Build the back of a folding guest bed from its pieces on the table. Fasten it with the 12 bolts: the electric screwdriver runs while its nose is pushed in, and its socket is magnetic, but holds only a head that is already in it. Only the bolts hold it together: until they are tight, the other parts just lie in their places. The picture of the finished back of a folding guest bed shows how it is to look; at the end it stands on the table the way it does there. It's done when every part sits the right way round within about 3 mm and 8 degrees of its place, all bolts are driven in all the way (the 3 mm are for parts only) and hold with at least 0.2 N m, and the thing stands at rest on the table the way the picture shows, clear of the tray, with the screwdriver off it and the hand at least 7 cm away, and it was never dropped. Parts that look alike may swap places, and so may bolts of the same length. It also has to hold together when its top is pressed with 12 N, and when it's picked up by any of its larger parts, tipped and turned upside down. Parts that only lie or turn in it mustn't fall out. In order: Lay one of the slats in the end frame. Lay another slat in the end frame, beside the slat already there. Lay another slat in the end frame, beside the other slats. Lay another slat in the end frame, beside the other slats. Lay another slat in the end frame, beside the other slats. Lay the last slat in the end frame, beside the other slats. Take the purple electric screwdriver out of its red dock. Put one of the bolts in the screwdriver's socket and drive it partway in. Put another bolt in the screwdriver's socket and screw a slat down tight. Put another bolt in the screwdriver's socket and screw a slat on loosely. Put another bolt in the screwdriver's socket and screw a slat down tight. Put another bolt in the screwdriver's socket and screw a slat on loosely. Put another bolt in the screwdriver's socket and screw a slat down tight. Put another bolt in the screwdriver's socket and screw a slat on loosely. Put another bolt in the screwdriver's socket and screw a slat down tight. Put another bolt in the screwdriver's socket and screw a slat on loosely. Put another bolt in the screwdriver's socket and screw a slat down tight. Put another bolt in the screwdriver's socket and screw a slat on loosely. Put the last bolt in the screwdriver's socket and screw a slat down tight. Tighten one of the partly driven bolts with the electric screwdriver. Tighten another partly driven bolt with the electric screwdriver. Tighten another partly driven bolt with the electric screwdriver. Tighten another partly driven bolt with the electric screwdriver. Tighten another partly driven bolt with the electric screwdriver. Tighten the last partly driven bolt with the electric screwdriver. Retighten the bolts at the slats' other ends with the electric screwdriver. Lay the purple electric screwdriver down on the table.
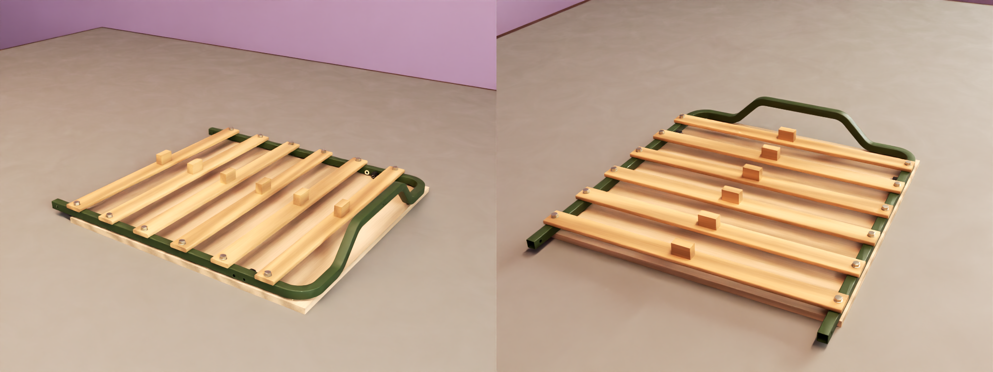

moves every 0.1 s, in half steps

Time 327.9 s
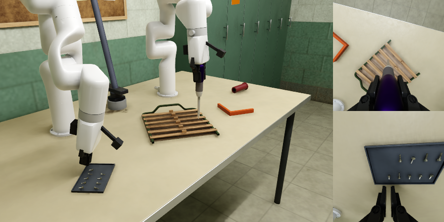C522 R431619443476597507488504401009e401492506 L533572516508599493450498414036e504492621

R497504500498500501500 L580514531500508500500
R502500499 L557520521500506500500
L537524515502504499500
L519522505
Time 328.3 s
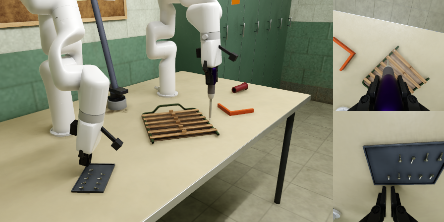C522 R431619443475597507488504401009e402492506 L544576520508599494446499416036e506492622

L508518501500502500500
hold
L498502501
hold
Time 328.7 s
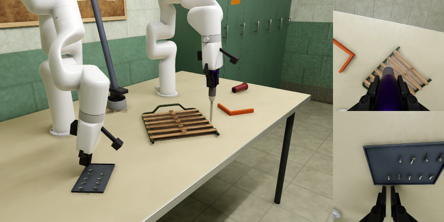C522 R431619443475597507488504401009e402492506 L545578520508599493446498416036e507492621

hold
hold
hold
hold
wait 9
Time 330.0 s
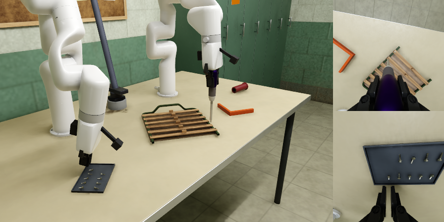C522 R431619443475597507488504401009e402492506 L545578520508599493446498416036e507492621

hold
hold
hold
hold
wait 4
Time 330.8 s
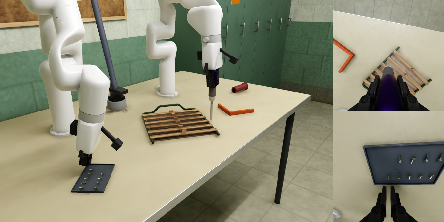C522 R431619443475597507488504401009e402492506 L545578520508599493446498416036e507492621

hold
hold
hold
hold
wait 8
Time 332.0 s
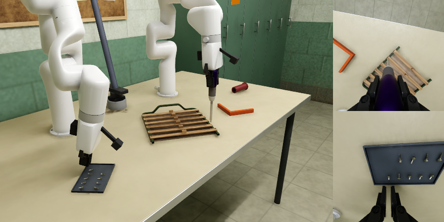C522 R431619443475597507488504401009e402492506 L545578520508599493446498416036e507492621

hold
hold
hold
hold
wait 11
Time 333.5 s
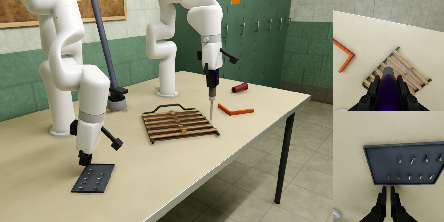C522 R431619443475597507488504401009e402492506 L545578520508599493446498416036e507492621

hold
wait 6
L500500497
L502504496
L502508496
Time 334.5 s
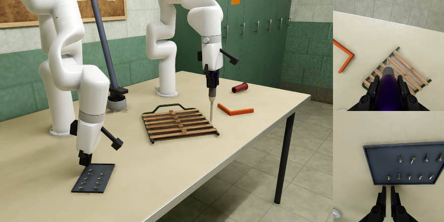C522 R431619443475597507488504401009e402492506 L545579519508599493446498416036e507492621

L502508496
L500506497
L502504499
L500500500
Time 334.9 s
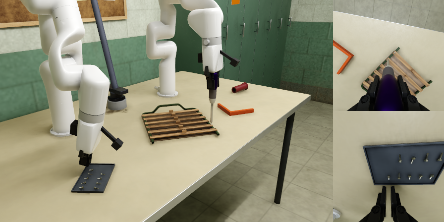C522 R431619443475597507488504401009e402492506 L545580519508599493446498416036e508492620

L500502500
hold
hold
hold
hold
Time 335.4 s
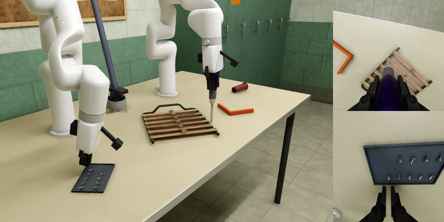C522 R431619443475597507488504401009e402492506 L545581519508600493446499416036e508492620

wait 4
L498498501
L497496500
L497492500
L497488500
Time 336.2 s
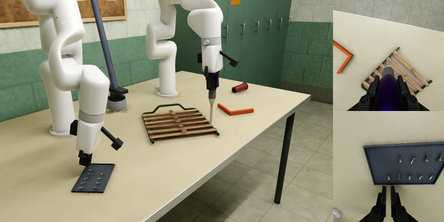C522 R431619443475597507488504401009e402492506 L545581519508599493446499416036e507492620

L497486500
hold
hold
hold
hold
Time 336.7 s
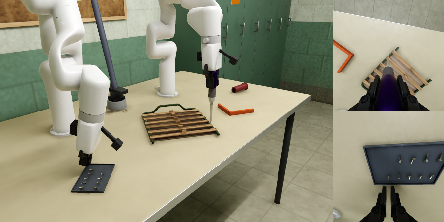C522 R431619443475597507488504401009e402492506 L544579519508599493446498416036e507492621

hold
hold
hold
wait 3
L500500500
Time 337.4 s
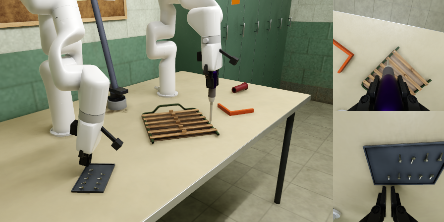C522 R431619443475597507488504401009e402492506 L545579519508599493446498416036e507492621

L503504500
L503506500
L503504500
L502502499
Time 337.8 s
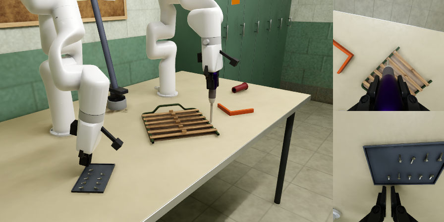C522 R431619443475597507488504401009e402492506 L545580519507599493446498416036e507492620

L501502502
L500502503
L500500500
hold
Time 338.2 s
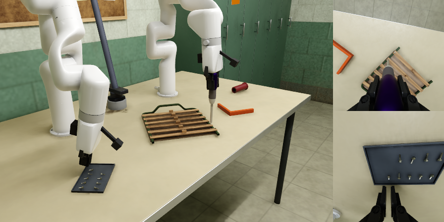C522 R431619443475597507488504401009e402492506 L545581519508599493446498416036e507492620

hold
hold
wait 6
L500500500
hold
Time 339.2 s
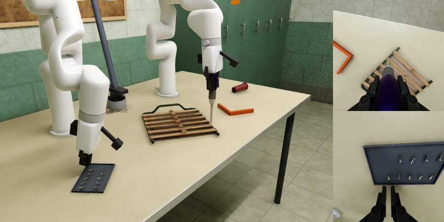C522 R431619443475597507488504401009e402492506 L545581519508599493446498416036e507492620

L501502502
L503502500
hold
L502500499
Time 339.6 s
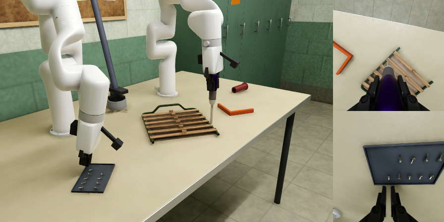C522 R431619443475597507488504401009e402492506 L545582519507599493445498416036e508492620

L502500499
hold
hold
L501500502
L500500503
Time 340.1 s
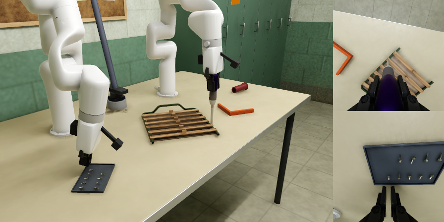C522 R431619443475597507488504401009e402492506 L546582519507599493445498416036e508492620

hold
L496500501
hold
L496500498
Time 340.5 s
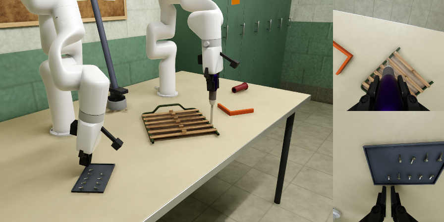C522 R431619443475597507488504401009e402492506 L545582519508599493446498416036e508492620

L500500497
hold
L502500499
hold
L501500502
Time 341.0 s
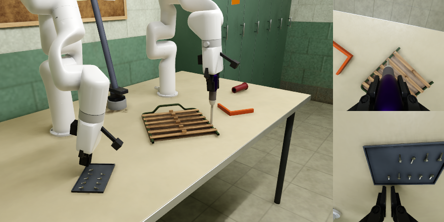C522 R431619443475597507488504401009e402492506 L545582519508600494445499416036e508493619

hold
hold
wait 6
L500502500
L500508500
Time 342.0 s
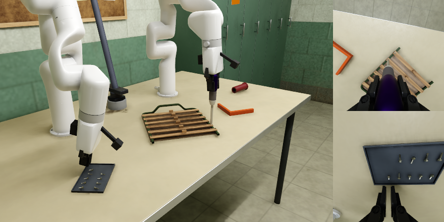C522 R431619443475597507488504401009e402492506 L545582519507600493446498416036e508492620

L500512500
L501516502
L501514502
L500514503
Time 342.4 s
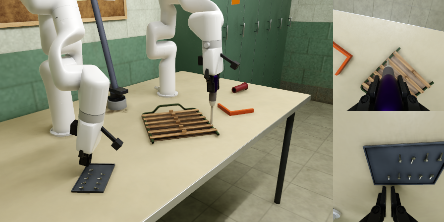C522 R431619443475597507488504401009e402492506 L545583519507600493445498416036e508493619

L498512501
hold
L499512498
hold
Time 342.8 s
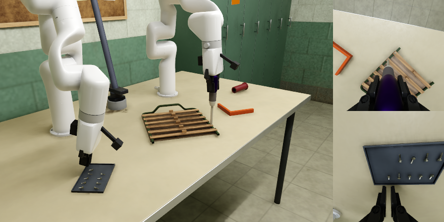C522 R431619443475597507488504401009e402492506 L545583519507600494446499416036e508493619

hold
L501510502
L501512502
L500512503
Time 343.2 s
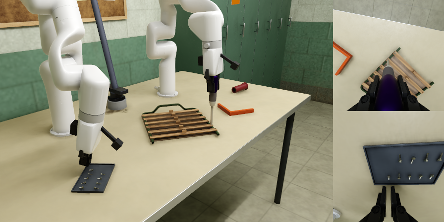C522 R431619443475597507488504401009e402492506 L546583519507600494446499416036e508493619

hold
hold
hold
hold
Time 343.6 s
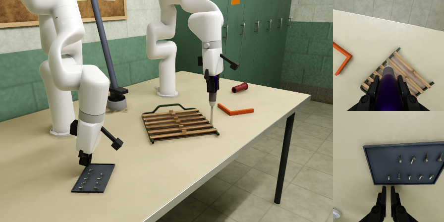C522 R431619443475597507488504401009e402492506 L545584519507600494446499416036e508493619

hold
hold
L498508501
L500500500
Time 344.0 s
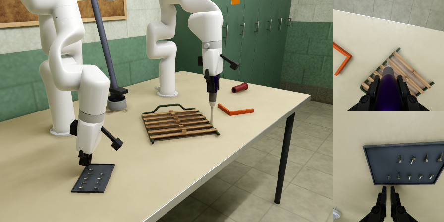C522 R431619443475597507488504401009e402492506 L545583519507600494446499416036e508493619

L500496500
hold
hold
hold
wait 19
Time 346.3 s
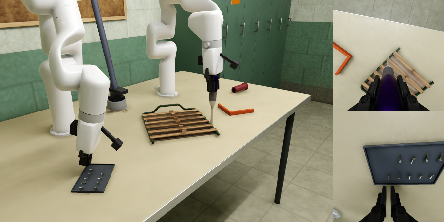C522 R431619443475597507488504401009e402492506 L545583519507600493446499416036e508493619

R500504500 L506502498501500504500
R500508500500502500500 L515502496502500509500
R501512502 L529504492505498519500
R503516500 L541508488508500527500
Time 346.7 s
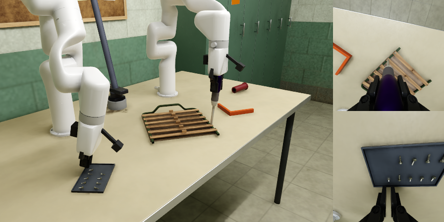C522 R431621443475597507488504401009e403492505 L550583517497600497446496416036e511494616

R504516499 L550512486509500534500
R504516499500502500500 L555516486510500535500
R503512500 L553518487510500535500
R500510500 L547518489508498529500
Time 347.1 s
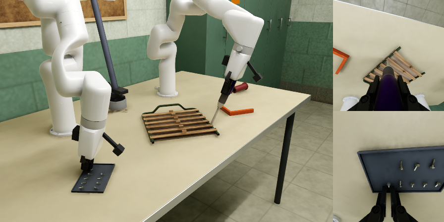C522 R432624443475597507487504401009e406493503 L559585515473596504447489416036e524505603

R502506499 L537512492506498521500
R500506500500500500491 L522502493504500512500
L513490497
L506478501500500500500
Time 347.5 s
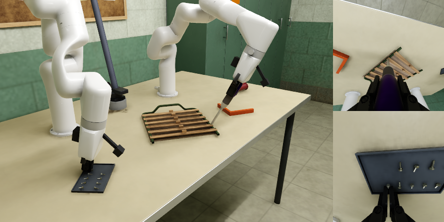C522 R432625443475597507487504401004e406494503 L564587514462592507450486415036e532514597

L498478501
L497484502
L498490501
hold
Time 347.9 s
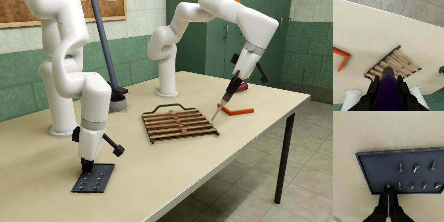C522 R432625443476597507487504401002e406494503 L564583514462592507450486415036e531513598

hold
L500500500501500502500
L500498500
hold
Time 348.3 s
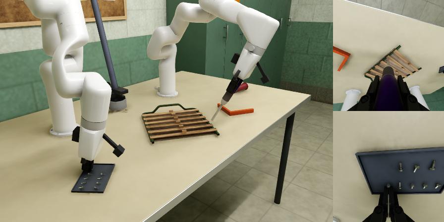C522 R432625443476597507487504401002e406494503 L564583514462592508450486415036e532514597

hold
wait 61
R500496500 L494494499
R501488502 L488488497499500498500
R504478505503496498500 L471482492499500496500
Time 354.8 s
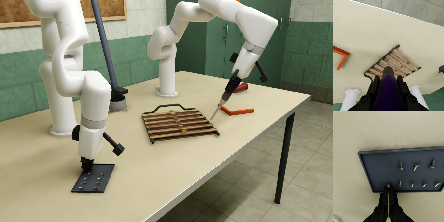C522 R432623443476597507487504401002e405493503 L562582514463593507450486415036e531513598

R506470511508492494500 L455478487499498493500
R513472523516486485500 L431478483498498491500
R521478537526478475500 L416480479499496488500
R526488550537468463500 L405480475499496488500
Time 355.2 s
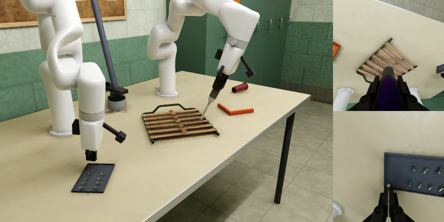C522 R435618449487598518502519402002e400491506 L547578510469595505451489414036e523506601

R533494558543462454500 L405480475499496488500
R534498567542458447500 L408476476499496488500
R537498570539458442500 L405474475499496488500
R537498570535462437500 L404476478499496488500
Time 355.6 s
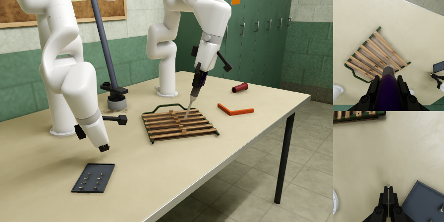C522 R442617461511590542537536414002e399491505 L529574505476597504453492412036e514501604

R537496570533464434500 L407476478497496487500
R536496569530466431500 L407476478496496488500
R537496567529468430500e533518461 L404480478497496490500
R533496563524474433500 L405482475499496488500
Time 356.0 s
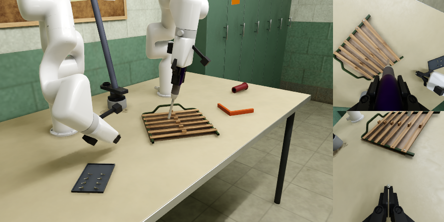C522 R449617476536567565573524435002e403494500 L509570501485599501455494411036e507498606

R530494552518480438500 L406482474497496487500
R521496540515488451500 L402480472497496487500
R514496527510492467500 L401480470497496487500
R506498511505498484500 L401480473499496488500
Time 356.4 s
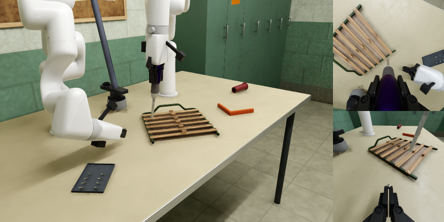C522 R454616484549545575584501445002e407497493 L488566496494600499457497410036e501500602

R502500506 L404478474496496488500
L409480477496496488500
L410482476497496490500
R500500500500498500500 L418486480497496490500
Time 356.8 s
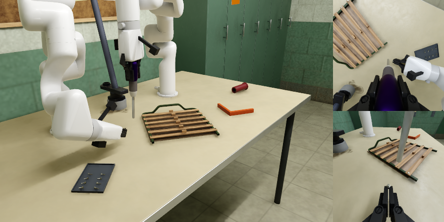C522 R455616485550543575584500445002e407498492 L468562491503600497460498408036e493505595

L431494483495496491500
L450510488498498494500
L469520493
L489522496
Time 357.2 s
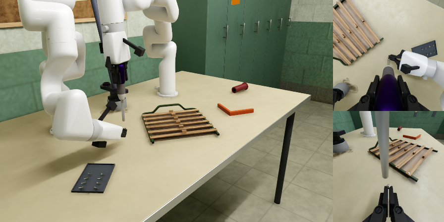C522 R455616485549543576584500446002e407498492 L457565488508600495461499408036e487510591

L498516497
L500508500
hold
hold
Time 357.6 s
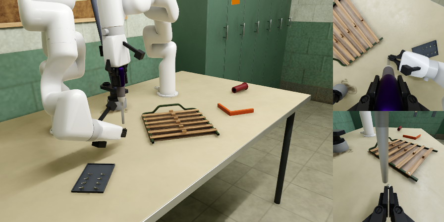C522 R455616485549543576584500446002e407498492 L456566488507600495461499408036e487510591

hold
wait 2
L500498500499500498500
hold
L500498500
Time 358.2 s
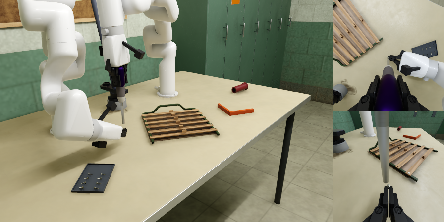C522 R455616485549543576584500446002e407498492 L457566488508600495461498408036e487510591

hold
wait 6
L500502500500498500500
L503508500500494500500
L504516499500494500500
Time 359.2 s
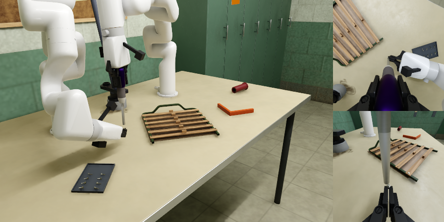C522 R455616485549543576584500446002e407498492 L457568488508600495464498407036e487510591

L506518498500494500500
R500498500 L504514499
L503510500500498500500
L500506500
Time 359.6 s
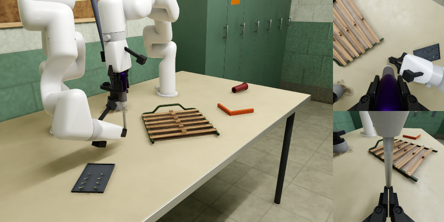C522 R455616485549543576584500446002e407498492 L458571488508600495466498406036e488510591

L500502500
hold
hold
R500500500
L500500500
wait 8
R500500500500500500514
R500500500500500500509
hold
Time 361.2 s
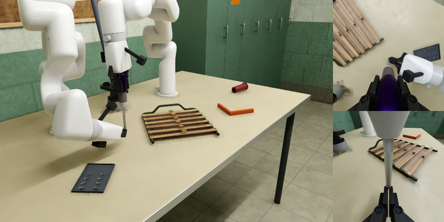C522 R455616485549544575584500446003e407498492 L458572488508600495466498406036e488510591

hold
hold
hold
hold
